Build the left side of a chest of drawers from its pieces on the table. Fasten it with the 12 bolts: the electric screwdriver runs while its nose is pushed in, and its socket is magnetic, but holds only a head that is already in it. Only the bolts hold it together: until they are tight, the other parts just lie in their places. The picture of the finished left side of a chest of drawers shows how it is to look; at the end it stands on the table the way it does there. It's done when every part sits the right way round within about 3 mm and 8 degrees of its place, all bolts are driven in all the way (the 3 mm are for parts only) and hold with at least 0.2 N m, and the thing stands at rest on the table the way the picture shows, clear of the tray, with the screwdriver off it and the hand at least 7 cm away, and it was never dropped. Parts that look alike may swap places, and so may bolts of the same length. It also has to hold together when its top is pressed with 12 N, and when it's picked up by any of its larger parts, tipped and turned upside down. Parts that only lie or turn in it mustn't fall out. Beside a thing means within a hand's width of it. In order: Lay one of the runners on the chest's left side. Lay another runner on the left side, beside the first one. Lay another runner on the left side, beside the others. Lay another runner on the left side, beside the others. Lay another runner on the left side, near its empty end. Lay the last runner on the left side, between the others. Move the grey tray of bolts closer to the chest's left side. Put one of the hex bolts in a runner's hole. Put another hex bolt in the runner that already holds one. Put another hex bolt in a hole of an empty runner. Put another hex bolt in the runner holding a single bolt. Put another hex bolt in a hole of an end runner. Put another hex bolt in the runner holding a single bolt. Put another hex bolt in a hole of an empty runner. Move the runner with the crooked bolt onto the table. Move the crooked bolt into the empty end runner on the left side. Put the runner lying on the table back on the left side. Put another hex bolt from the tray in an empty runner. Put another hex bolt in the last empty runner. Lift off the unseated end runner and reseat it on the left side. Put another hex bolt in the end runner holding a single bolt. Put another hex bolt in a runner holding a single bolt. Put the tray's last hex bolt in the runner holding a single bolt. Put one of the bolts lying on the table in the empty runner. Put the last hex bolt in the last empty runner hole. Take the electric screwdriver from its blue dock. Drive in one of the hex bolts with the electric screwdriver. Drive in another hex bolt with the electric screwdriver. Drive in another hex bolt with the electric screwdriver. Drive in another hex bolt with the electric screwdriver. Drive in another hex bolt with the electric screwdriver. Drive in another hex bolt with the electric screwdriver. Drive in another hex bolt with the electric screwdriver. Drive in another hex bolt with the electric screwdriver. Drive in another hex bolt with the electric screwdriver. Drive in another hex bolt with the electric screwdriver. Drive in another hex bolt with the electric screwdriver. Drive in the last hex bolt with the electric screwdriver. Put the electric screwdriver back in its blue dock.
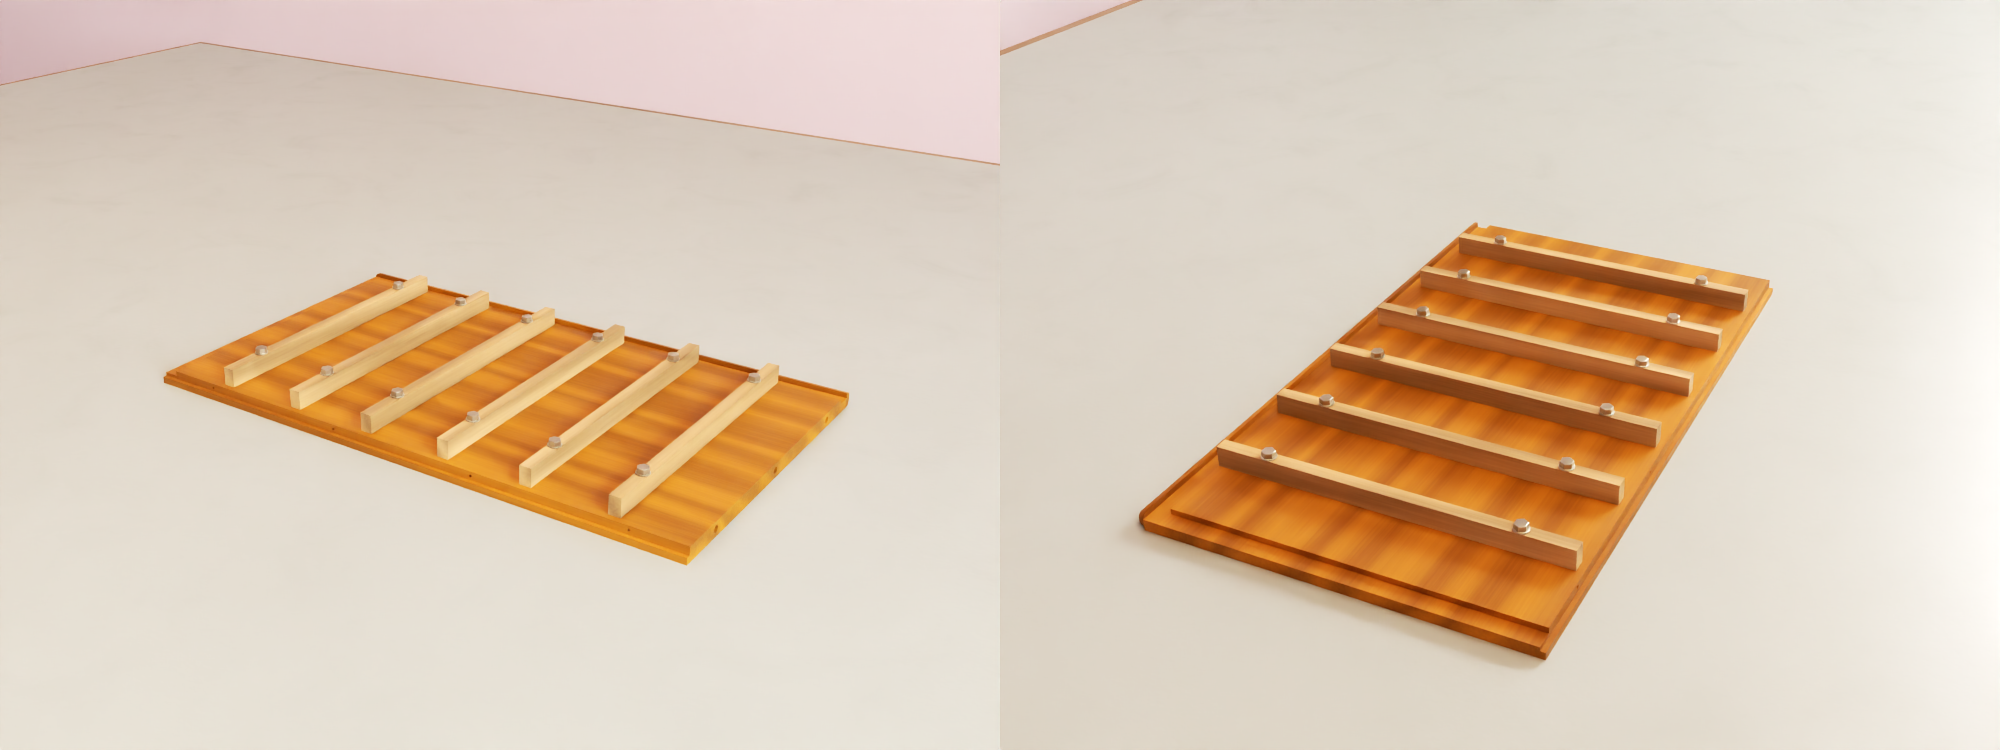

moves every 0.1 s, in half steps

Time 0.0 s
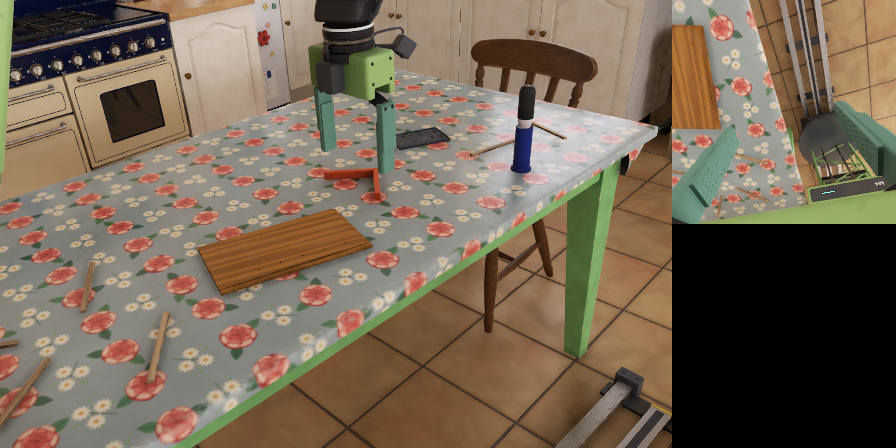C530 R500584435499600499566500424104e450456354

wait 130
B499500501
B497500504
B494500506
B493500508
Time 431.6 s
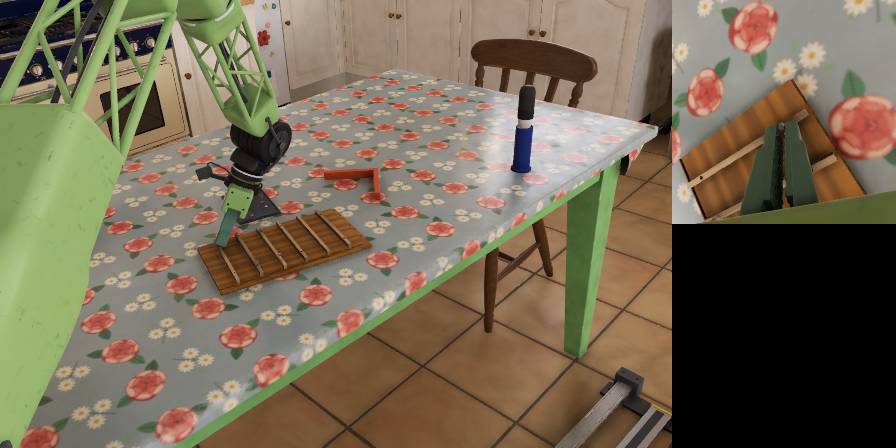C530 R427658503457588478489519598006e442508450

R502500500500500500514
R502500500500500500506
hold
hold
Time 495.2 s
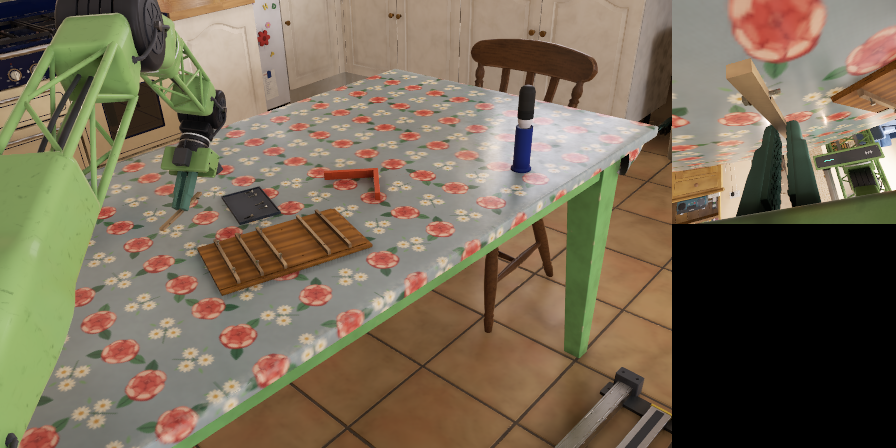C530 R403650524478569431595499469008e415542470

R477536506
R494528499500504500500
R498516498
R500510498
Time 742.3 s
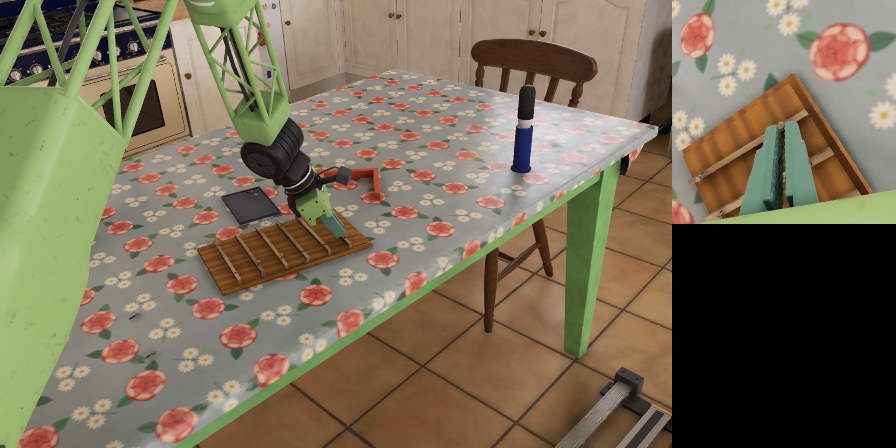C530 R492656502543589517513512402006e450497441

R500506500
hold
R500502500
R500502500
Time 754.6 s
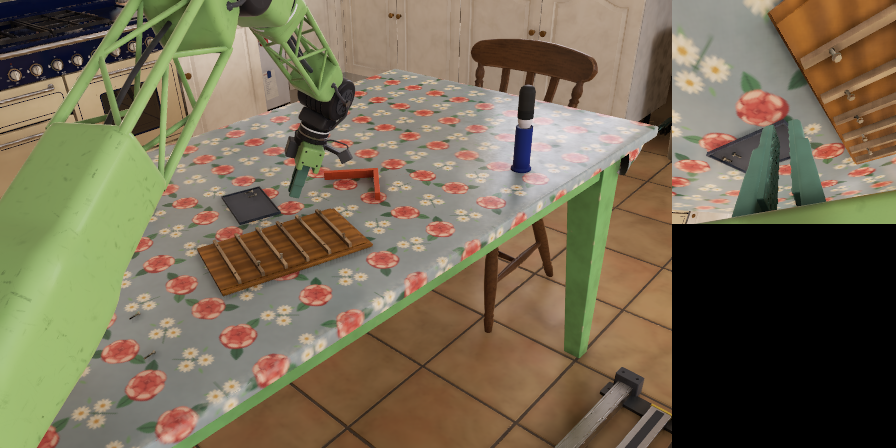C530 R463652538461592497514503401012e460521454

R462500555492496538500
R462500555492496538500
R462498553492498538500
R457498551492498538500
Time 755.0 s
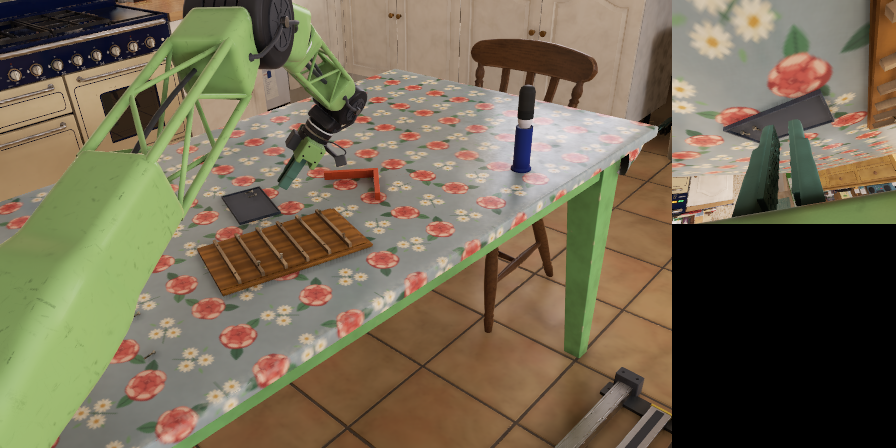C530 R454651551435576490517502401012e463541462

R457500547491498536500
R460502545491498532500
R468502540492498528500
R478504526495498521500
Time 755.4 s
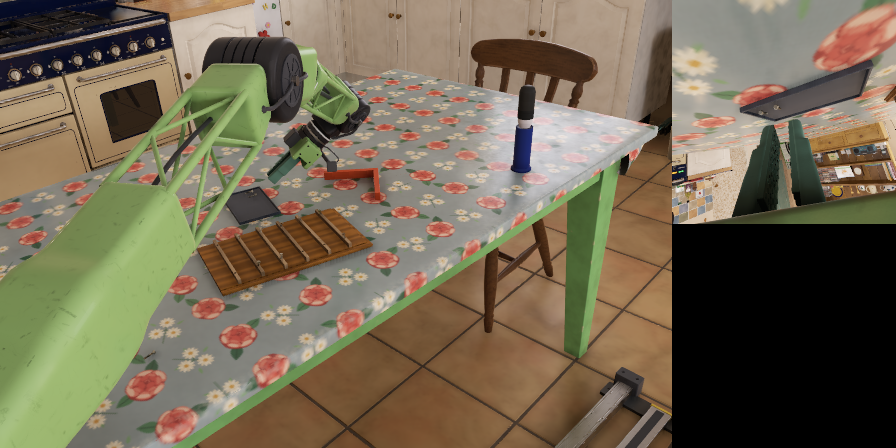C530 R446651560421560485519500402012e464563469

R486504514496500513500
R493500505497500507500
hold
hold
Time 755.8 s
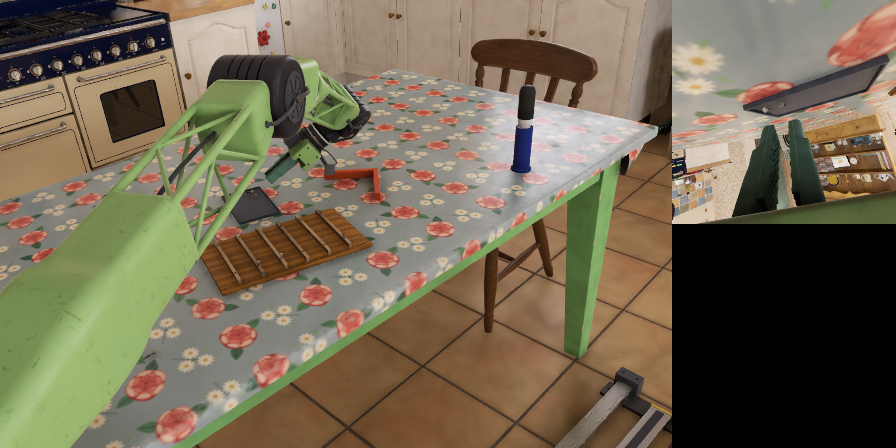C530 R445651561419556484519500402012e464570470

hold
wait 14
R498502500
R492504503502498502500
R483508507506496501500
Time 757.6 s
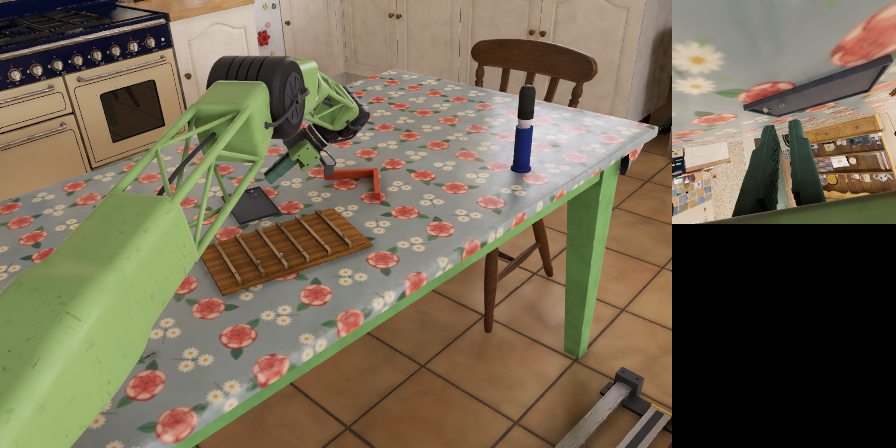C530 R444651562419556484520501402012e464571471

R472512513509494503500
R464514514511494504500
R461520512511494504500
R465516508509494505500
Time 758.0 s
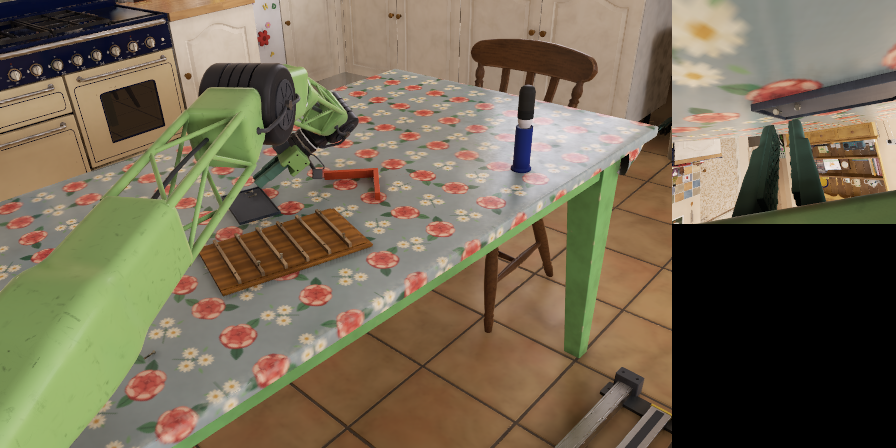C530 R436655564418555484524509403012e460573472

R470516503
R478514499502498502500
R488508498
R496508501
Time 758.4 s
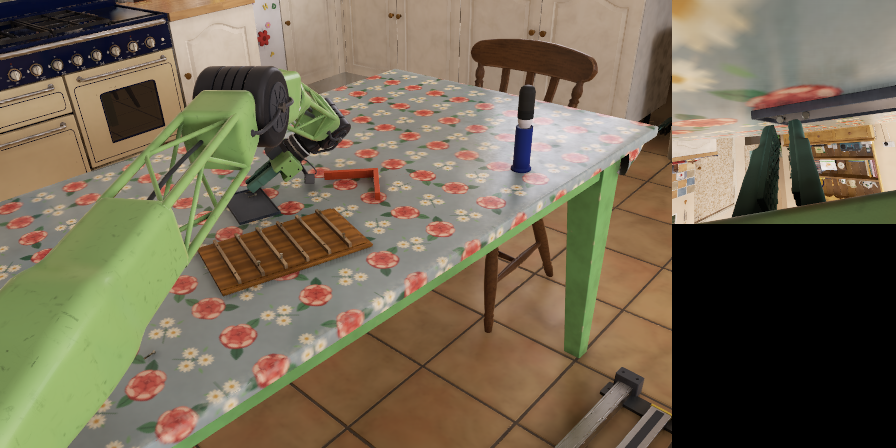C530 R432657564418554484526511404012e457575473

R498508500
R496508501
R496506499
R498506498
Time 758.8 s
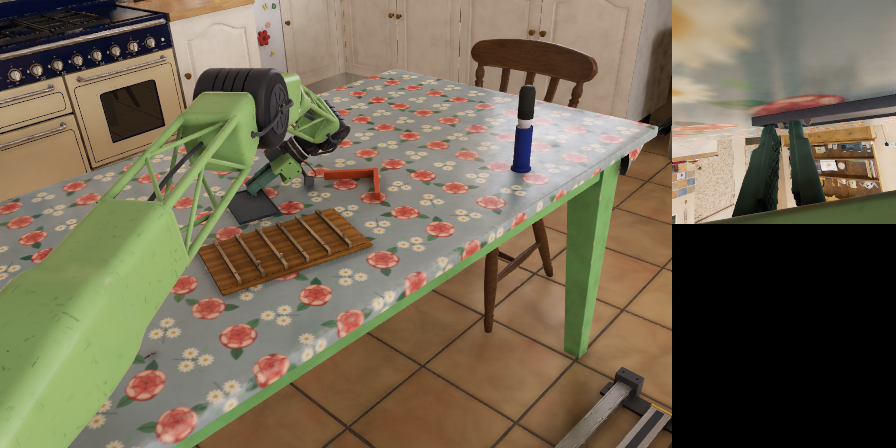C530 R432658564418554484525511404012e457575473

hold
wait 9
R498504500500500498494
R498504500500500498494
R498504498500500500490
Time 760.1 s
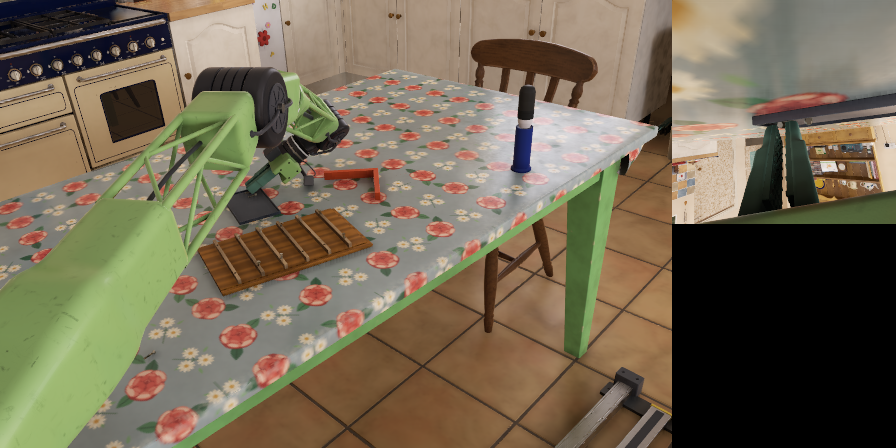C530 R432658564418555484526511404006e456575473

hold
hold
hold
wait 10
R502500500
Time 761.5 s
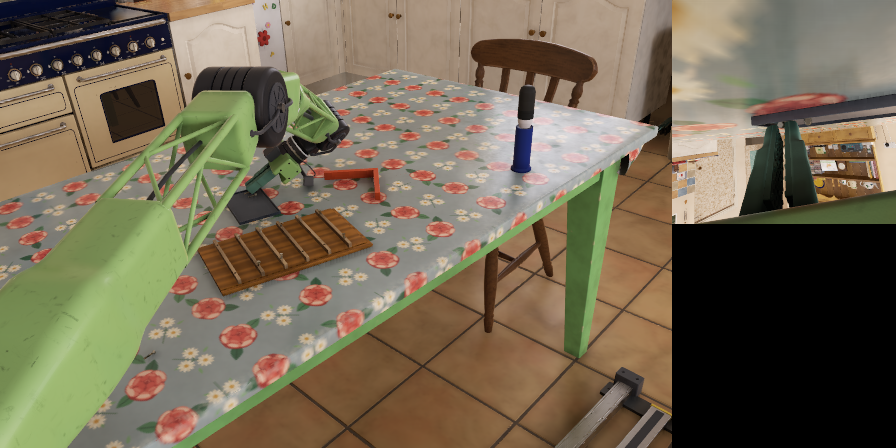C530 R432658564418554484525511404005e457575473

R502492498
R500478498
R499464496500500498500
R507462491501500494500
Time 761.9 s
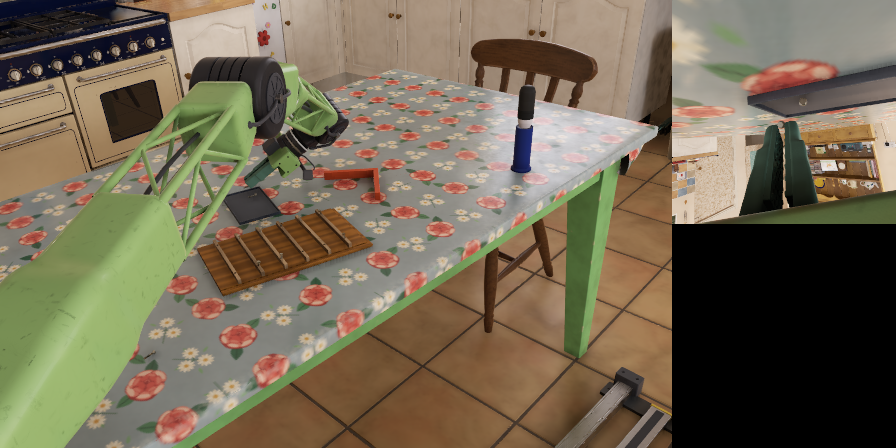C530 R432654564418555484525511404005e456571473

R515462481502502488500
R525472468505506479500
R534484456506508473500
R538494445505508467500
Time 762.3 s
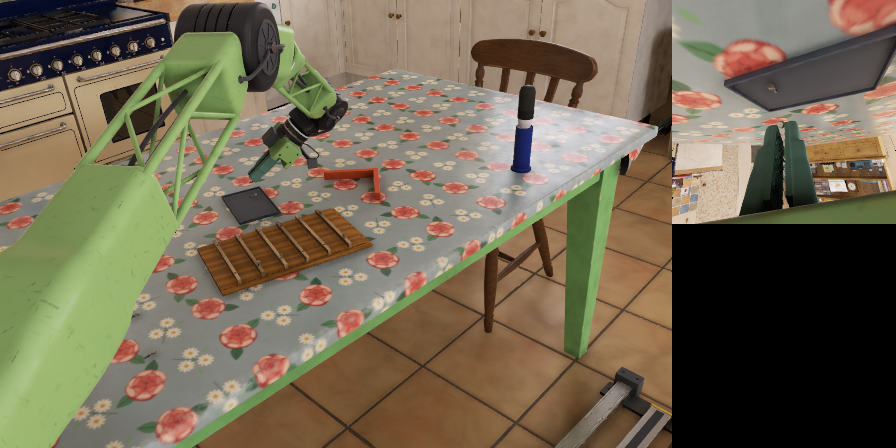C530 R437648556427568490522510403005e457551467

R541502441506508463500
R541502439506508461500
R543500439506508461500
R541500439506508463500
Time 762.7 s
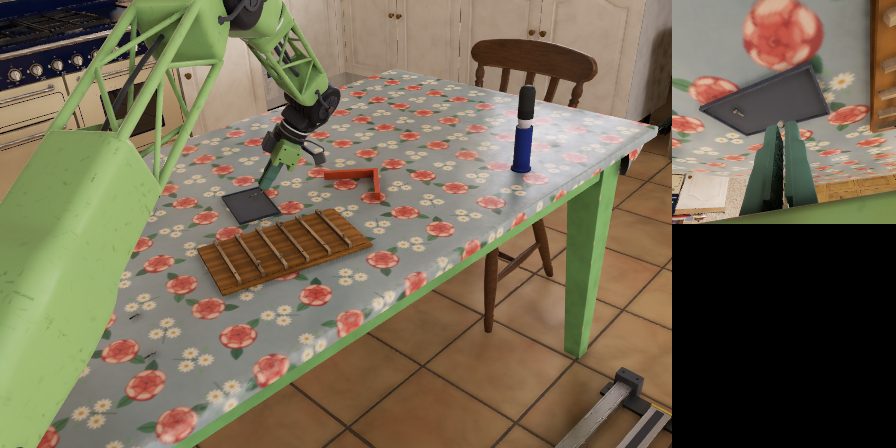C530 R446649543447585498519510402005e455527458

R541498441506508463500
R543498441506508461500
R543500441506508461500
R544500442506510463500
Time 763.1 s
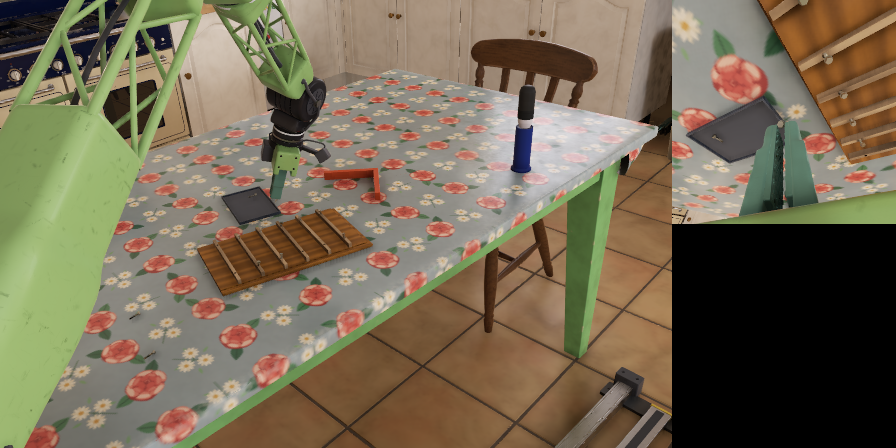C530 R455649530472596506515510402005e451509449

R544504444506510463500
R544504444506510463500
R544500442506510463500
R543498449505508467500
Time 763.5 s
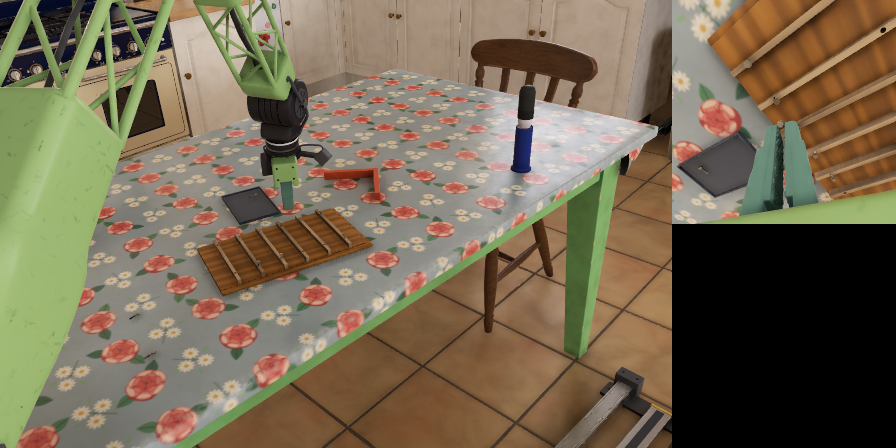C530 R465649518498599512511512401005e448498442

R536498456504506471500
R532500460504506475500
R527498463504506477500
R524500470503506479500
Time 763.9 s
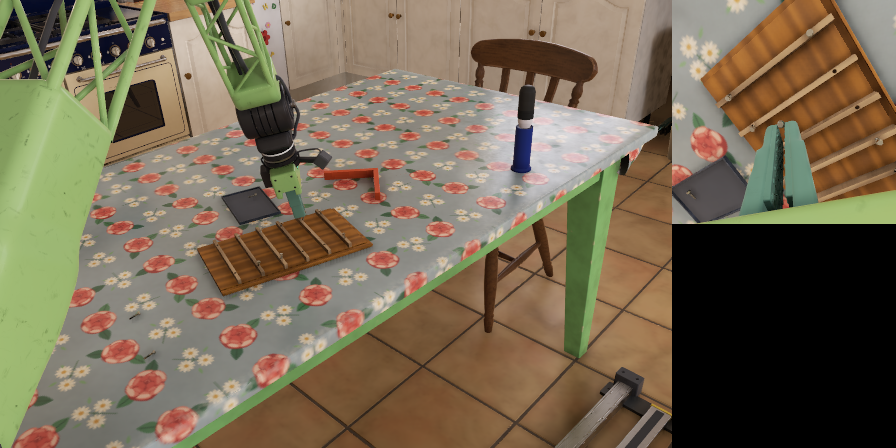C530 R471649510516598515509514401005e445492438

R520500473503506481500
R520500471503506481500
R520500471503504481500
R522500470503504481500
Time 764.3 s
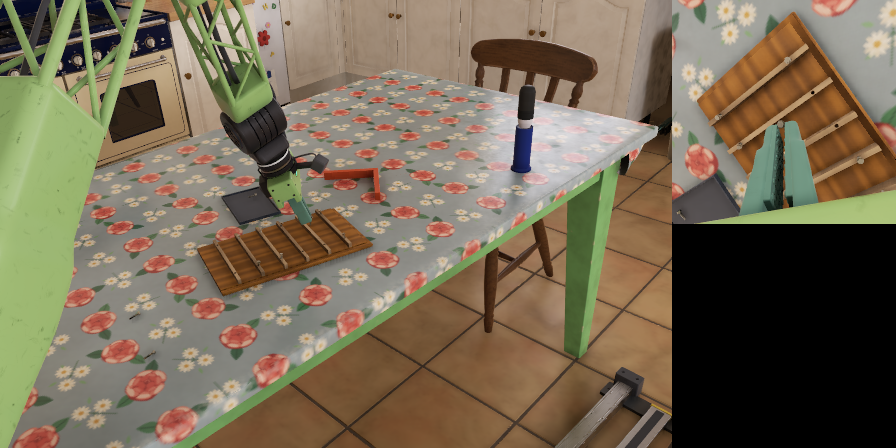C530 R475649504528595516507515401005e443490436

R523500468503506481500
R524502470503506481500
R522510474501504482500
R517518481502504486500
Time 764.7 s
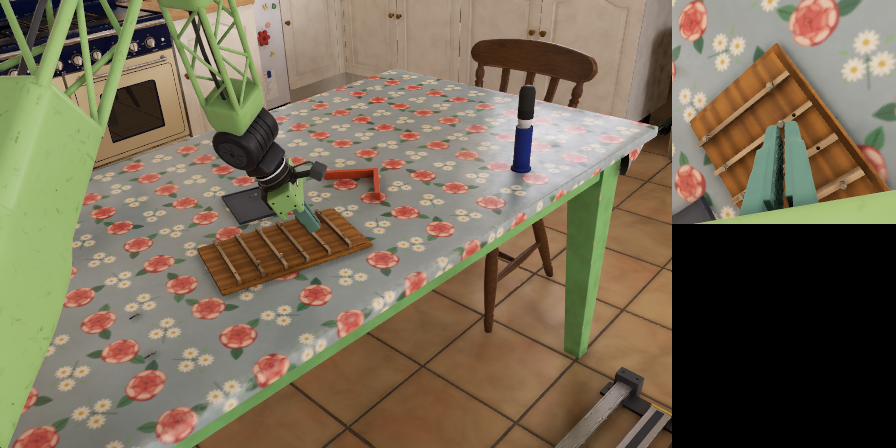C530 R480650498542589517506516401005e442490437

R509522491503502491500
R503522495
R502516498500500498500
R502508500
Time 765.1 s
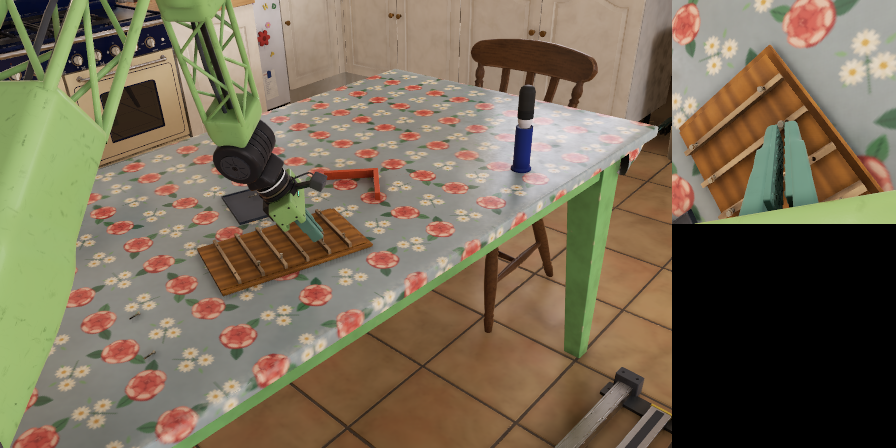C530 R481654497544588518506517402005e442493439

R500504500
R498502500
R498502500
hold
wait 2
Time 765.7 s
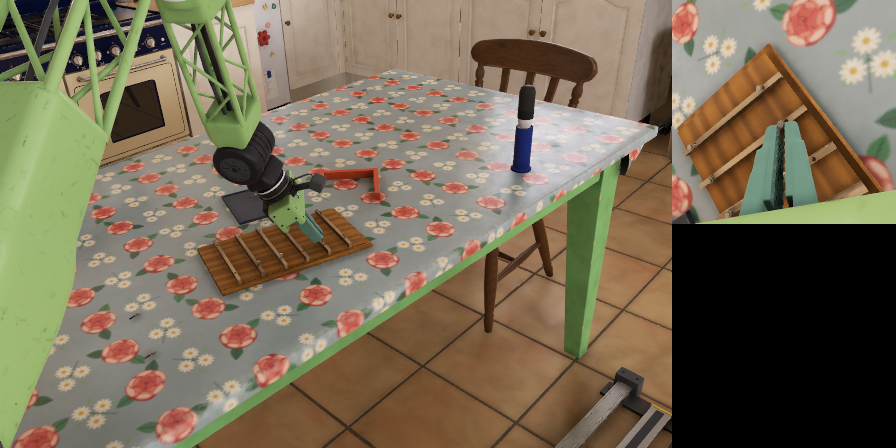C530 R481655497544588518506517402005e442494440

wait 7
R502500502
R503502504
hold
hold
hold
hold
hold
hold
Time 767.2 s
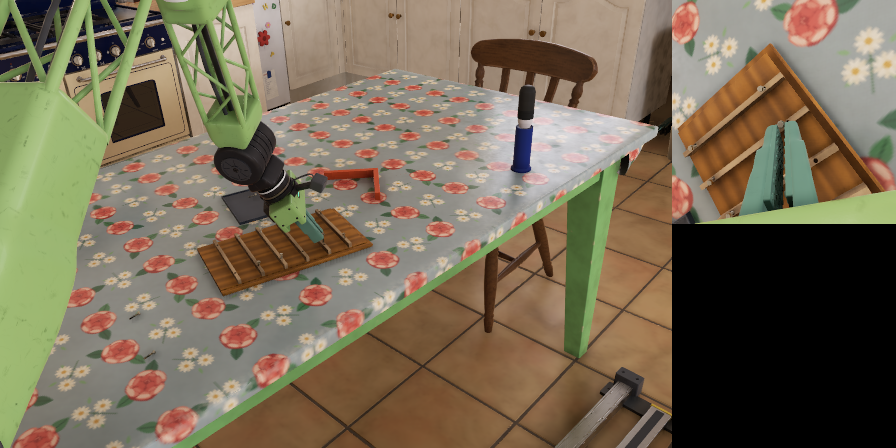C530 R481655497544588518506517402005e442494440

hold
hold
hold
hold
hold
hold
hold
R502500500
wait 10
R500502500
R500504500
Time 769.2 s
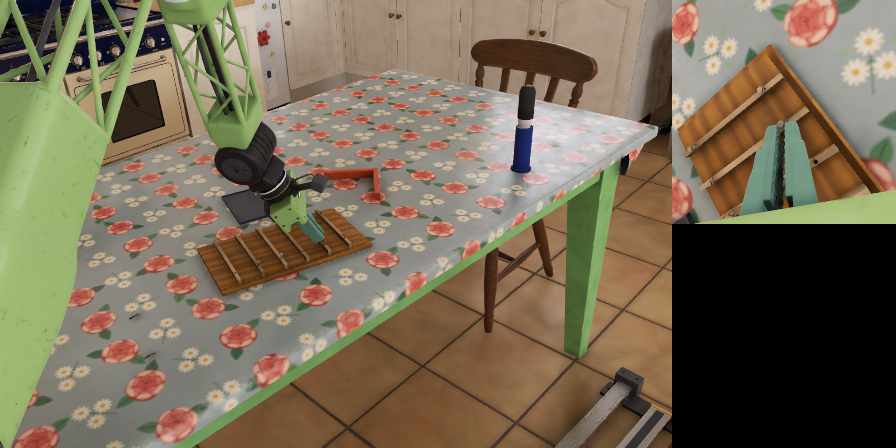C530 R482655497544588518506517402005e442494440

hold
R500502500
R500504500
hold
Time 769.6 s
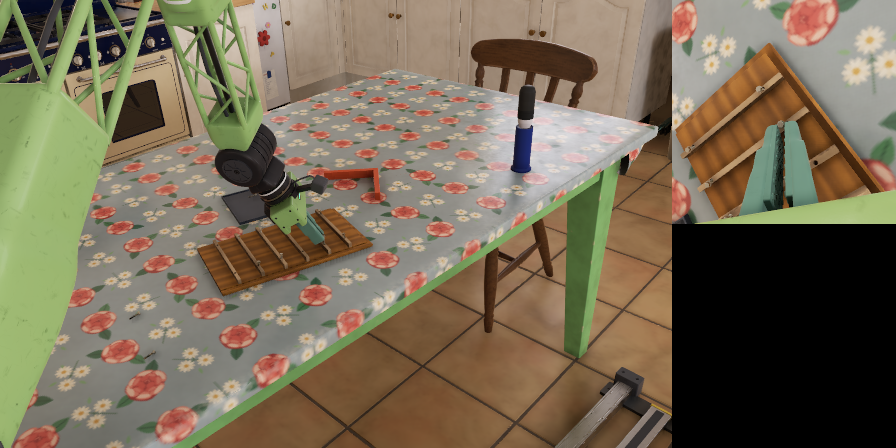C530 R482656497544588518506517402005e442495440

hold
R500500498
R500504500
R500504500
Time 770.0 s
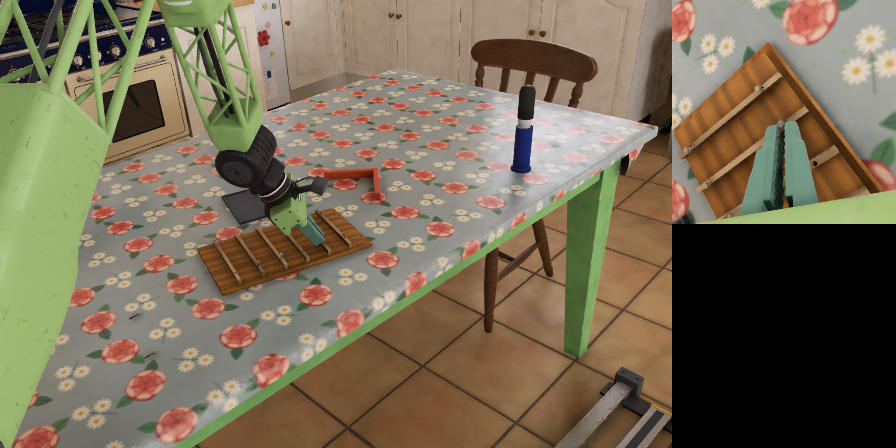C530 R482656497544588518506517402005e443495441

R500504500
R500504500
R500506500
R500506500
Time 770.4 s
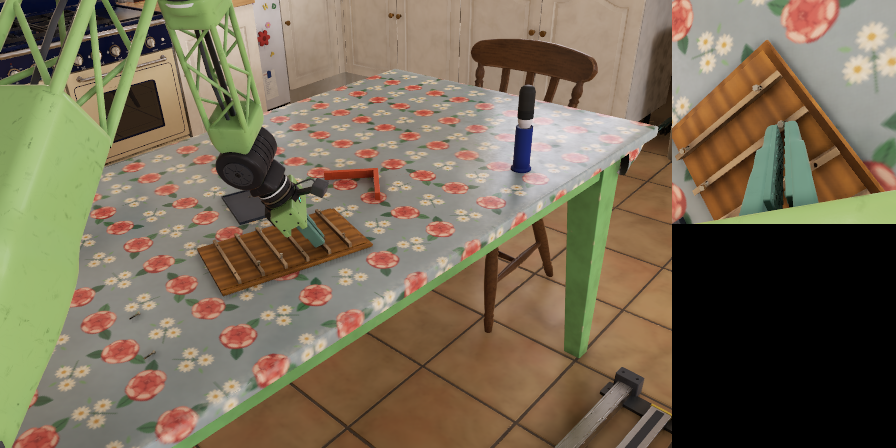C530 R482657497544588518506517402005e443496441

R500504500
hold
R500502500
R500504500
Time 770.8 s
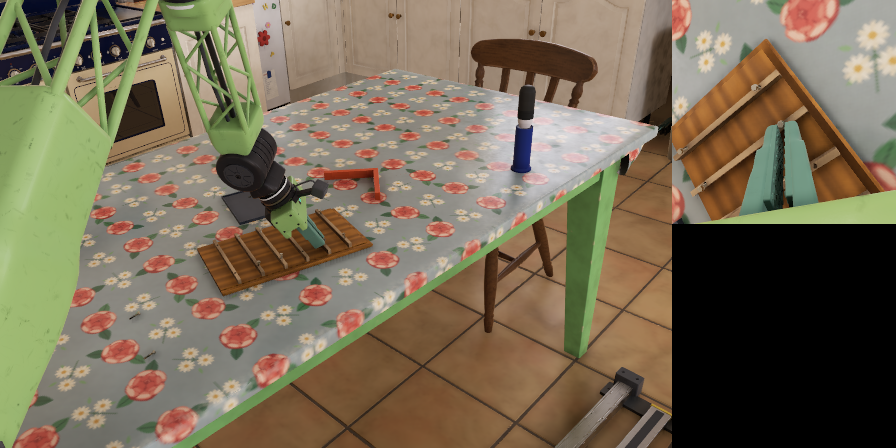C530 R481658497544588518506517402005e443496442

R500506500
R500506500
R500506500
R498508498
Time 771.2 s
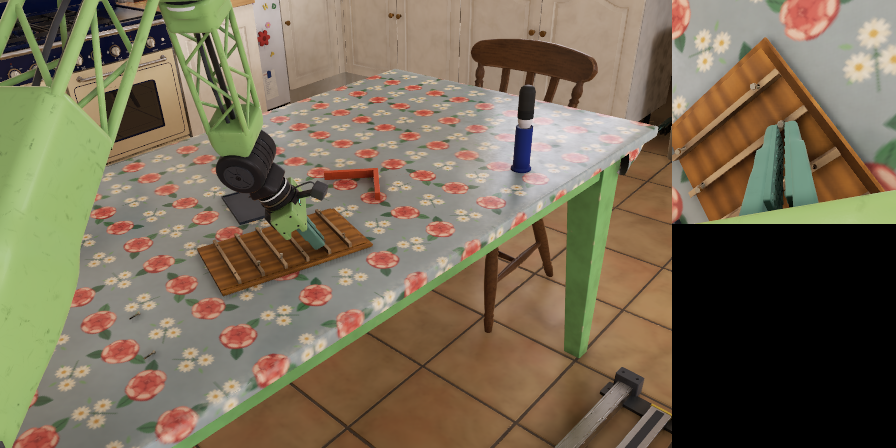C530 R481659497545588518506517402005e443497442

hold
R500506500
hold
hold
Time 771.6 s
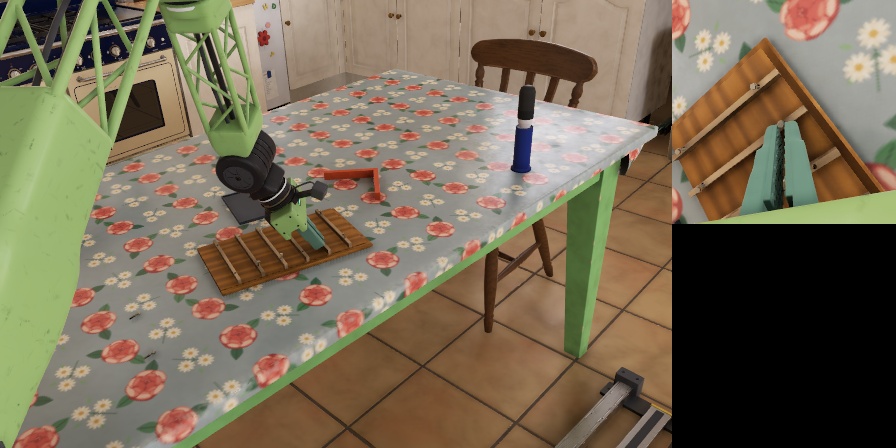C530 R481659497545588518506517402005e443497442

hold
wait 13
R500502500
R498500500
hold
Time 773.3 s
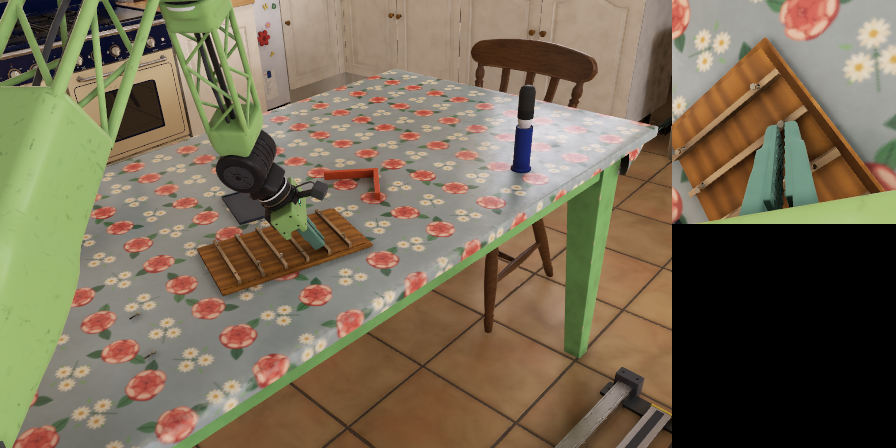C530 R481659497545588518506517402005e443497442

hold
hold
hold
R500500500500500500514
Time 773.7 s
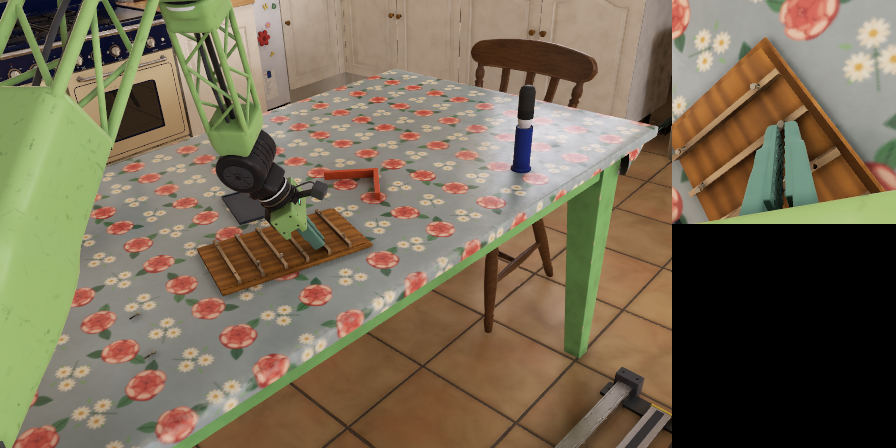C530 R481659497545588518506517402005e443497442

R500500500500500500506
hold
hold
hold
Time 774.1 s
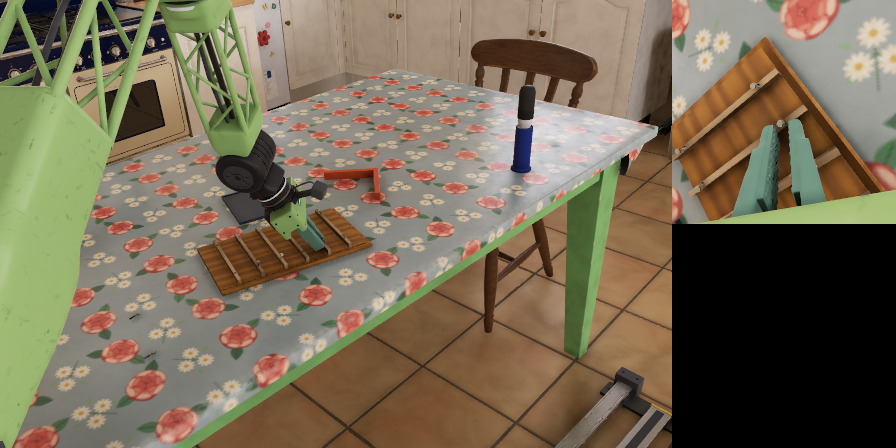C530 R481659497545588518506517402012e443497442

hold
hold
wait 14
R500498500
R500492500
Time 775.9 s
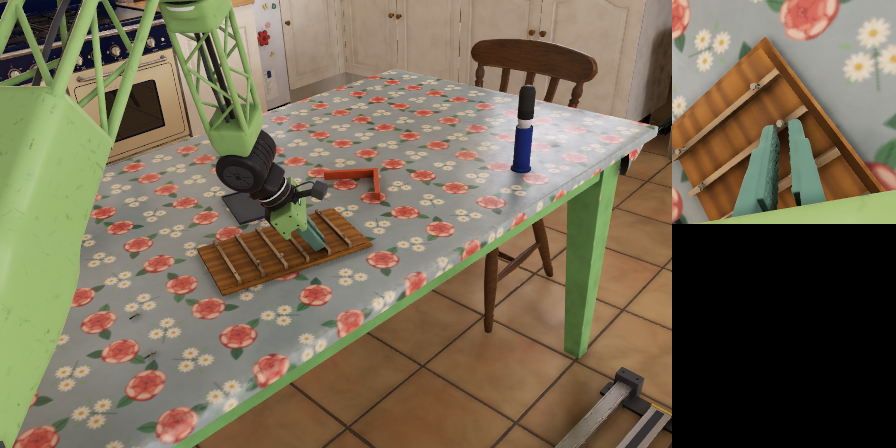C530 R481658497545588518506517402012e443497442

R500482502500500502500
R499472506
R496470511499500506500
R487474518496498515500
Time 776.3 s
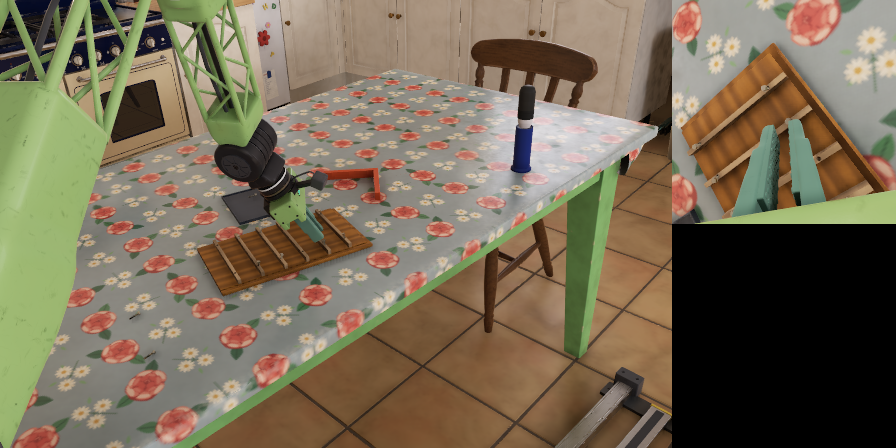C530 R481653498543589517506517402012e442493439

R484480527495498519500
R485490531497496519500
R485500531497496519500
R486500528497496519500
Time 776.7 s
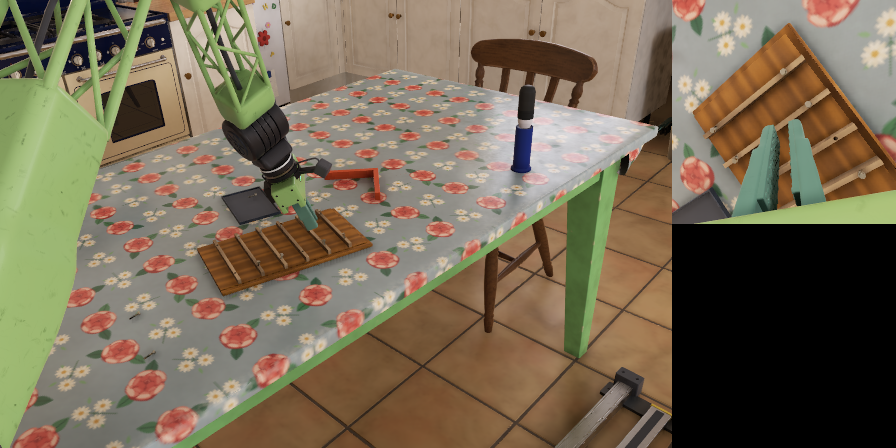C530 R477651504530594515506514401012e444492438

R485500531495498519500
R485502531495498519500
R483504531497496519500
R483502533497496521500
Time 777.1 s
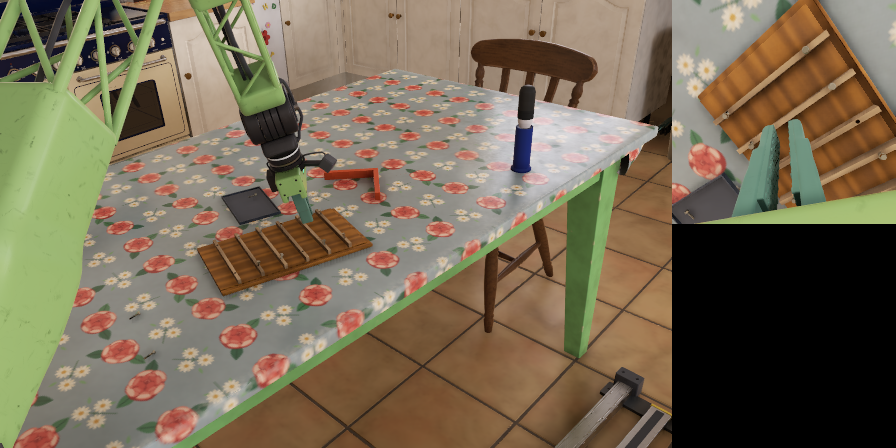C530 R474651510516598512506512401012e447494439

R482504537496496523500
R478504542494496527500
R473502547494496529500
R470500551493494533500
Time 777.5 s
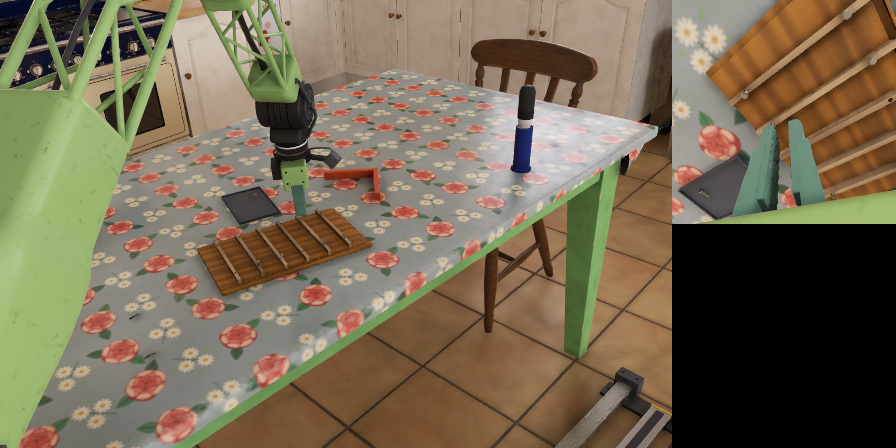C530 R469651519498600509507509401012e450500443

R464500554491494536500
R462500557492494538500
R462500557494494537500
R465502558494494537500
